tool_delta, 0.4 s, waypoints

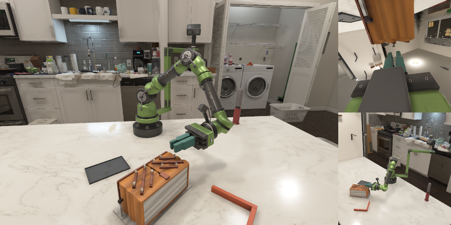R 21 269 452, -84 12 -53, 53 1 -85, 11. Camera 417, 0 33 94, 100 0 0

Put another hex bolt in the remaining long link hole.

R487456530535534510510
